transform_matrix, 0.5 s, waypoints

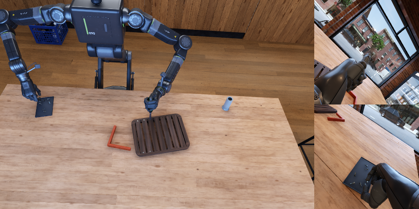R 372 -355 798, -13 18 -98, 96 27 -8, 4, tips 18 33 106, 18 61 108, 6 43 74, -10 40 66, -21 39 59. L 506 277 970, 41 -91 9, -89 -42 -16, 0, tips 65 -95 79, 21 -37 71, 5 -33 68, -11 -28 63, -28 -40 73. Base. Camera 1212 331 1881, -61 3 -79, -2 100 6
right matrix: -0.249 0.960 -0.131 0.372 0.946 0.270 0.180 -0.355 0.208 -0.079 -0.975 0.798; gripper: 0.004; thumb: 0.018 0.033 0.106; index: 0.018 0.061 0.108; middle: 0.006 0.043 0.074; ring: -0.010 0.040 0.066; little: -0.021 0.039 0.059
left matrix: -0.185 -0.895 0.407 0.506 0.014 -0.416 -0.909 0.277 0.983 -0.162 0.089 0.970; gripper: 0.000; thumb: 0.065 -0.095 0.079; index: 0.021 -0.037 0.071; middle: 0.005 -0.033 0.068; ring: -0.011 -0.028 0.063; little: -0.028 -0.040 0.073
base: 0.000 0.000 0.000

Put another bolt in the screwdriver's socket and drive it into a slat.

right matrix: -0.249 0.960 -0.131 0.373 0.946 0.269 0.179 -0.355 0.207 -0.079 -0.975 0.798; little: -0.022 0.039 0.059
left matrix: -0.181 -0.896 0.406 0.506 0.027 -0.417 -0.909 0.277 0.983 -0.154 0.099 0.961; thumb: 0.064 -0.095 0.079; index: 0.022 -0.040 0.067; middle: 0.005 -0.036 0.062; ring: -0.011 -0.031 0.058; little: -0.028 -0.040 0.071
